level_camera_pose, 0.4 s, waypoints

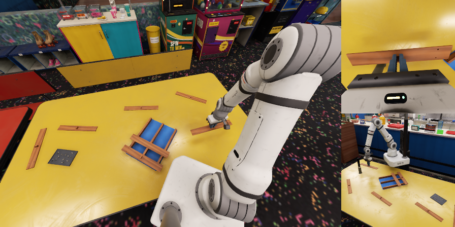R 280 674 369, 1 100 0, -96 1 -28, 7. Base. Head 22 55. Camera 785, 0 82 57, 100 0 0
R570668342501600500404501472007 B500500500 E500500

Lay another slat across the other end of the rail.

R529669349500600500400500508000
